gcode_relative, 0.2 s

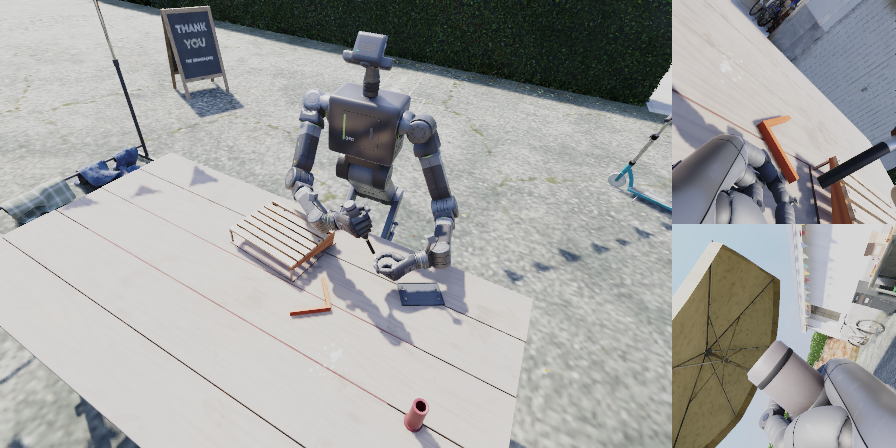R 488 219 313, -42 76 50, 90 43 12, 0, tips 36 63 103, 20 35 72, 5 33 71, -9 29 68, -21 28 67. L 470 237 95, -7 -99 -13, -97 4 22, 0, tips 19 -41 106, 20 -53 107, 6 -45 63, -10 -43 56, -22 -42 51. Base. Camera 1292 431 948, -70 -29 -65, -42 90 5

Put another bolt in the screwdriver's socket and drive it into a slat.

G4 P0
